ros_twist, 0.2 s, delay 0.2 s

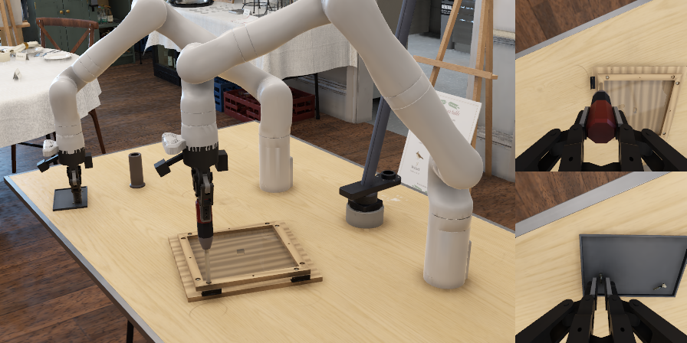R 589 -564 32, 0 0 -100, -35 -94 0, 10. L 523 59 207, 0 2 -100, -34 -94 -2, 32. Camera 1166 1222 821, -52 -77 -37, -83 56 -2

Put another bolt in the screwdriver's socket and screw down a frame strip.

right_twist: {linear: {x: 0.000, y: 0.000, z: 0.000}, angular: {x: 0.00, y: 0.00, z: 0.00}}
right_gripper: {position: 0.010}
left_twist: {linear: {x: 0.000, y: 0.000, z: -0.002}, angular: {x: 0.00, y: 0.00, z: 0.00}}
left_gripper: {position: 0.022}
